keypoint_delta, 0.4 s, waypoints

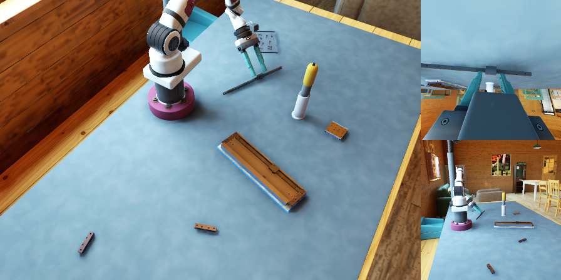R 190 914 1038, 40 67 -63, 86 -4 51, 40. Camera 946, 0 80 61, 100 0 0

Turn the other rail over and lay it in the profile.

R500511500535499521466502481
